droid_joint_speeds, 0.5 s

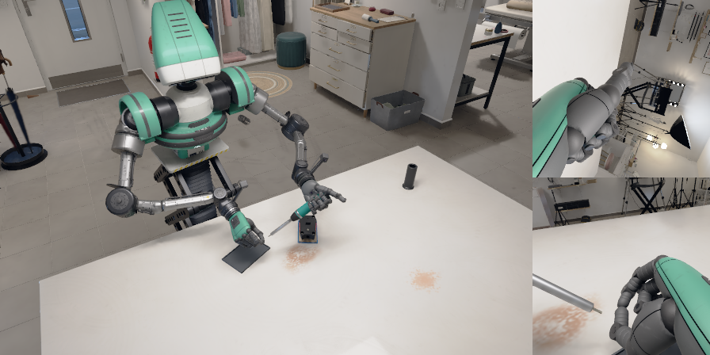R joints 45 36 -70 109 -18 -65 130, 561 -38 828, 56 49 -67, 78 -58 23, 0, tips 18 40 105, 20 54 107, 6 44 68, -10 41 60, -21 41 54. L joints 47 41 -52 97 157 21 39, 675 107 1000, 63 -64 45, -72 -25 65, 0, tips 66 -95 80, 22 -35 64, 5 -34 67, -11 -28 57, -27 -36 69. Torso joints 230. Base. Camera 1316 -553 1738, -67 47 -58, 60 80 -4

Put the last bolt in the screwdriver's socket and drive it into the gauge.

[0.13, 0.18, -0.04, 0.07, 0.24, 0.28, -0.20, 0.96, 0.000, -0.006, 0.002, -0.002, 0.006, 0.001, 0.000, -0.002, 0.006, 0.000, 0.003, 0.006, -0.001, 0.001, 0.002, 0.29, 0.50, -0.27, 0.39, -0.13, -0.05, -0.28, 1.00, 0.000, 0.000, 0.000, 0.000, 0.000, 0.000, 0.000, 0.000, 0.000, 0.000, 0.000, 0.000, 0.000, 0.000, 0.000, -0.001, 0.000, 0.000, 0.000]
